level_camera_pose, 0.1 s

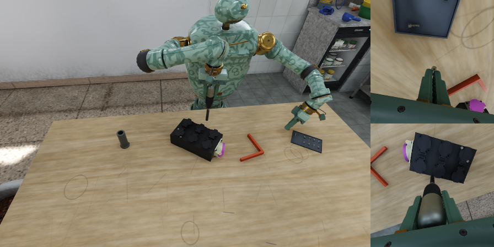R 112 512 662, 0 100 -1, -100 0 5, 34. L 547 730 679, -39 92 -6, -47 -26 -84, 3. Base. Camera 797, 0 72 69, 100 -1 0
R528628416500600499400500505034 L637682420461592494453474416003 B500500500

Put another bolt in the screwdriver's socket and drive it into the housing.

R539628416500600499400500505024 L631682420453588492483482403004
